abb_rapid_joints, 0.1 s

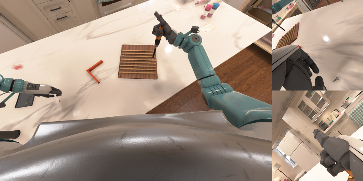R joints 38 23 -18 77 118 -57 9, 557 -98 245, -27 96 7, 96 27 5, 0, tips 65 95 79, 22 38 60, 5 36 56. L joints -8 72 0 89 111 -72 -94, 339 454 38, 0 0 -100, -15 99 0, 2, tips 17 -34 106, 18 -60 108, 6 -43 74. Torso joints 280. Base. Head -4 68. Camera 136 -4 549, 37 -3 -93, -7 -100 0
T_ROB_R: MoveAbsJ [37.6,23.1,-17.6,77.5,118.4,-57.2,8.9], vmax, fine, tool0;
T_ROB_R: g_MoveTo 0.0;
T_ROB_R: Set_thumb [65.2,94.8,79.4];
T_ROB_R: Set_index [22.2,38.0,59.6];
T_ROB_R: Set_middle [4.8,35.7,56.3];
T_ROB_L: MoveAbsJ [-8.2,72.4,0.3,89.4,111.3,-71.9,-93.7], vmax, fine, tool0;
T_ROB_L: g_MoveTo 2.0;
T_ROB_L: Set_thumb [17.0,-34.4,105.9];
T_ROB_L: Set_index [18.1,-59.8,107.9];
T_ROB_L: Set_middle [6.5,-43.0,73.8];
Set_torso [279.5];
Set_base [0.0,0.0,0.0];
Set_head [-3.9,68.0];

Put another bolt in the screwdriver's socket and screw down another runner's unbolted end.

T_ROB_R: MoveAbsJ [37.6,22.8,-17.2,76.3,118.5,-57.5,7.9], vmax, fine, tool0;
T_ROB_R: Set_thumb [63.5,95.9,79.0];
T_ROB_R: Set_index [22.7,39.9,58.7];
T_ROB_R: Set_middle [5.0,39.0,55.0];
T_ROB_L: MoveAbsJ [-8.3,72.4,0.3,89.5,111.3,-71.8,-93.8], vmax, fine, tool0;
T_ROB_L: g_MoveTo 1.9;
T_ROB_L: Set_thumb [17.0,-33.8,105.8];
T_ROB_L: Set_index [18.2,-60.0,107.8];
T_ROB_L: Set_middle [6.5,-43.1,74.1];
Set_base [-0.1,0.2,0.0];
